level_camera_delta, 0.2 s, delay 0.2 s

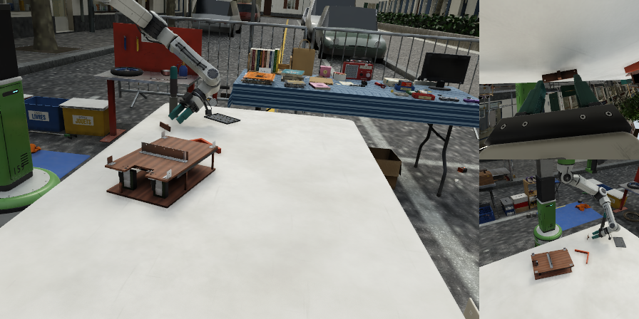R -240 464 1633, -62 60 -50, 63 -1 -78, 56. Base. Camera 1266, 2 36 93, 100 -7 0

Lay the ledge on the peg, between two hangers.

R500504500501502500500 B500500500
